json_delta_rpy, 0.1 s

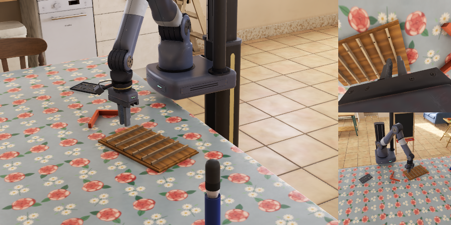R 405 289 60, 0 0 -100, 30 -95 0, 16. Base. Camera 936 1789 773, -39 -83 -40, -90 44 -3

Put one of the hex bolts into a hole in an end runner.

{"arm": {"position": {"x": 0.4, "y": -0.6, "z": 0.0}}, "base": {"forward": -1.1, "left": 1.6, "turn_left": 0.0}}
